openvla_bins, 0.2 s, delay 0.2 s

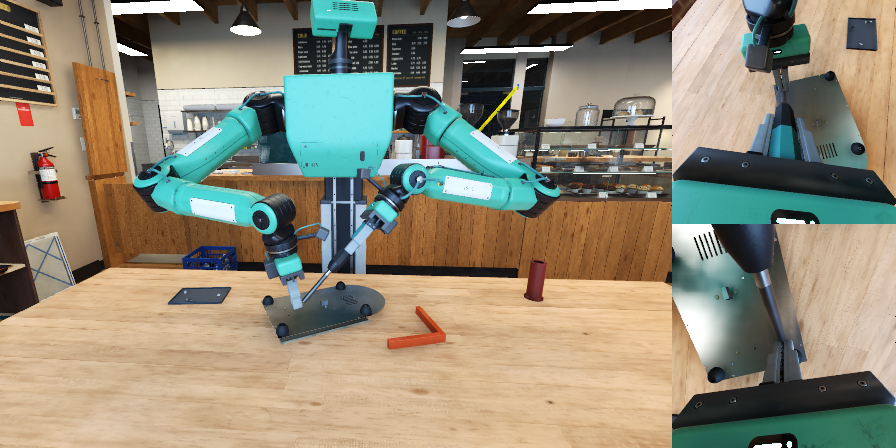R -88 173 721, 19 94 30, 33 23 -92, 2. L 32 53 734, -66 75 -5, -9 -2 100, 28. Base. Camera 431, -1 -97 -24

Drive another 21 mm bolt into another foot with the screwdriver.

128 128 128 128 128 128 36 128 128 128 128 128 128 0 128 128 128
